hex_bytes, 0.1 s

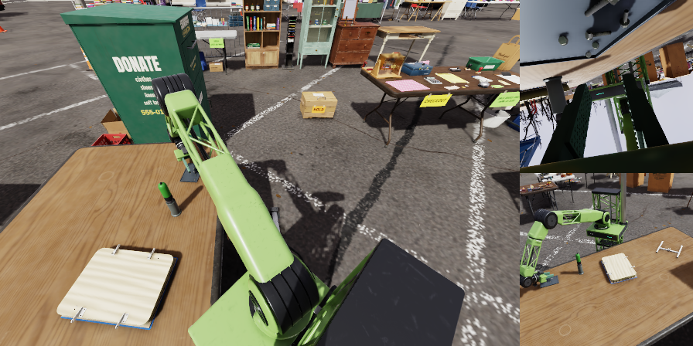R -358 741 763, 46 47 -75, 85 0 52, 36. Base. Camera 790, 0 71 71, 100 0 0

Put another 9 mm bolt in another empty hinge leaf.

81D7FB80B800800800A76800800800
